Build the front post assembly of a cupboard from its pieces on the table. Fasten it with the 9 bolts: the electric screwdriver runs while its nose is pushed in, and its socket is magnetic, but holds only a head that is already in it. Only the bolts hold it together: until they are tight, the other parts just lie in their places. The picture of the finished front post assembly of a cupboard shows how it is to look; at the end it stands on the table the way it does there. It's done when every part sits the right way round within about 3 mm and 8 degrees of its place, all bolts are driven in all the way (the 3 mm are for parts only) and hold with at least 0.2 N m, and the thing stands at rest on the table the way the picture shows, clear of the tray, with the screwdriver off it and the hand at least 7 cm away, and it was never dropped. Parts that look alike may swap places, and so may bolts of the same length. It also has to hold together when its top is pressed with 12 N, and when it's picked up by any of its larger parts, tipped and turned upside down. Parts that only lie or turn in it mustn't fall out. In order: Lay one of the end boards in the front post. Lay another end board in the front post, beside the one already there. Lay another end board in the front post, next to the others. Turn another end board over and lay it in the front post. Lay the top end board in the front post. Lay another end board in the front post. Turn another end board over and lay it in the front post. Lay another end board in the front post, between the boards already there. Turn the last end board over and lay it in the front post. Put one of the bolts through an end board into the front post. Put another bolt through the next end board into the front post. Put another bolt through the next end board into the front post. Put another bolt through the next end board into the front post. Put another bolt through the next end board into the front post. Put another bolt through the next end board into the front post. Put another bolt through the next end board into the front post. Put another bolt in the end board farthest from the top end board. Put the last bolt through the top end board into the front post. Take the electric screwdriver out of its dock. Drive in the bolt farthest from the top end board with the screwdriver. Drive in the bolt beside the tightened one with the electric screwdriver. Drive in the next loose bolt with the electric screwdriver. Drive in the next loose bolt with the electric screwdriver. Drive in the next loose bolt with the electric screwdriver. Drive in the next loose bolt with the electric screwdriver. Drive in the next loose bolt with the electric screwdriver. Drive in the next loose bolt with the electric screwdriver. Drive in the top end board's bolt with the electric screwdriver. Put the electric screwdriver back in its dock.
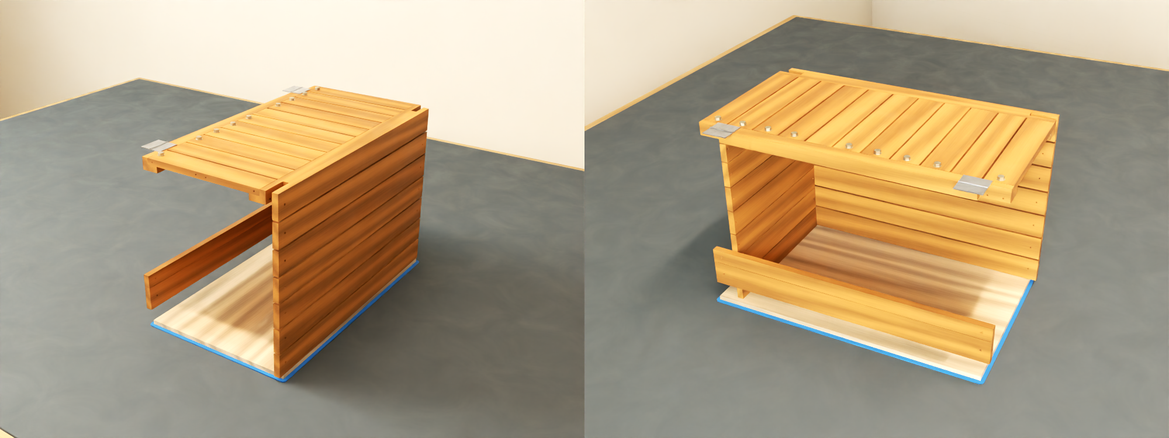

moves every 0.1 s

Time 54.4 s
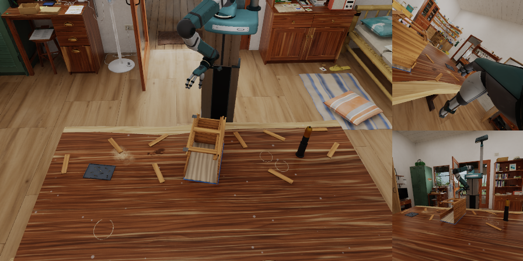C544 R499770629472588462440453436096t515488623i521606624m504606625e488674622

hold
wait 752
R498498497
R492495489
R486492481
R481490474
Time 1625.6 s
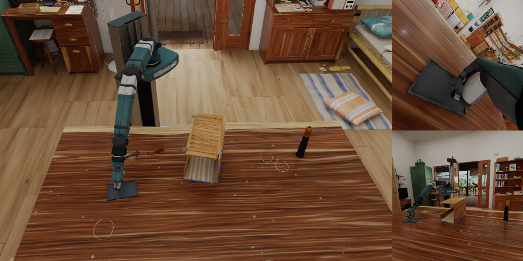C544 R406813473489598485499485401000t518540607i519553608m507543572e418718583

R506485504499498501500
R508485504499497502500
R509485504500497502500
R510485503500497501500
R510485502500497502500
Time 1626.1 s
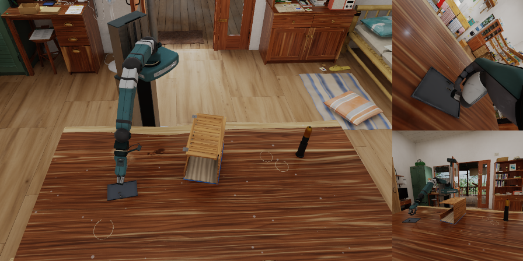C544 R411805475487598483504484401000t518540607i519553608m507543572e420708584

R511485503499496502500
R513485505499496502500
R513485506499496502500
R513485505500496502500
R513486505500497502500
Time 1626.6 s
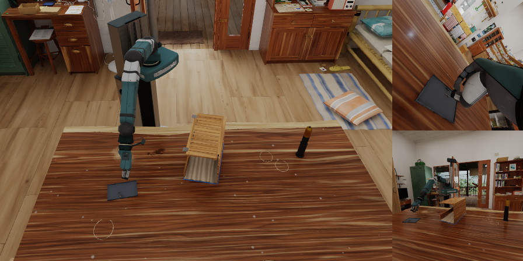C544 R417797477484597481512483402000t518540607i519553608m507543572e423699585

R512485505499497502500
R512484504499496502500
R512485505499496502500
R512486505500496502500
R512485505500496502500
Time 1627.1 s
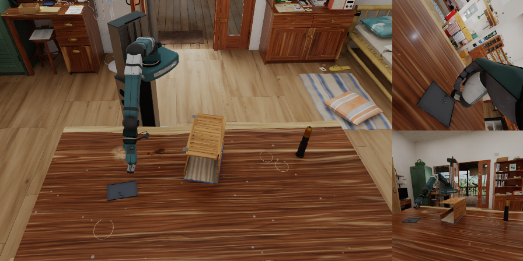C544 R423789479482596478519482404000t518540607i519553608m507543572e426690588

R513485506499496502500
R514485507499496502500
R513485507499496502500
R513485506499496502500
R514485507499496502500
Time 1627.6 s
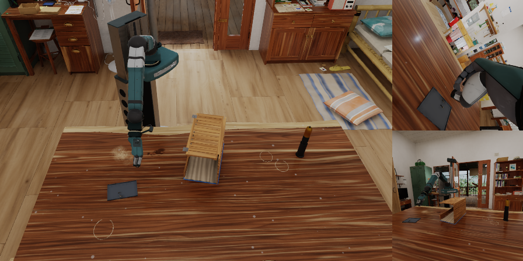C544 R430780482480595475527481406000t518540607i519553608m507543572e429683592

R514485507499496502500
R514484508499496502500
R514483508499496502500
R513484508499496502500
R512486509499496502500
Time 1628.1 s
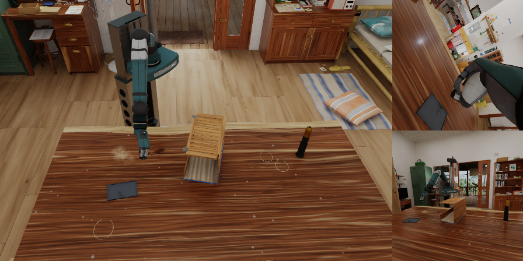C544 R437772486478593471535480409000t518540607i519553608m507543572e432675596

R514487509499495503500
R515487510499495503500
R516488510498495503500
R516489510498495503500
R517491511498495503500
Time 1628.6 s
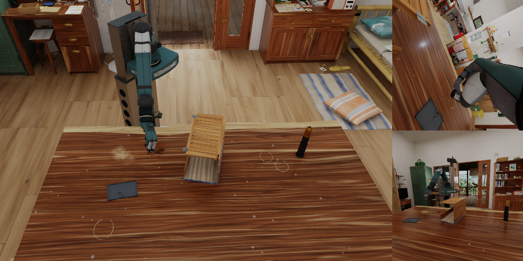C544 R445765491476591466545479413000t518540607i519553608m507543572e435668602

R517493511498494503500
R518494511498494503500
R518495511498494503500
R517496511498494503500
R517496511498494503500
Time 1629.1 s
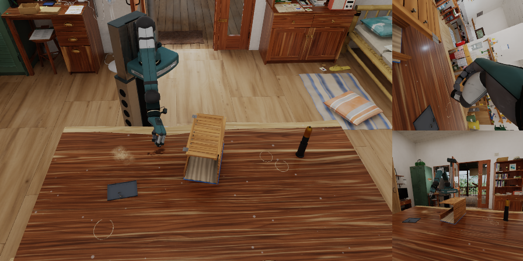C544 R455762497474588459555479419000t518540607i519553608m507543572e438664606

R517498512498494503500
R516498511498494503500
R516500512498494503500
R516500512498494503500
R516499513497494503500
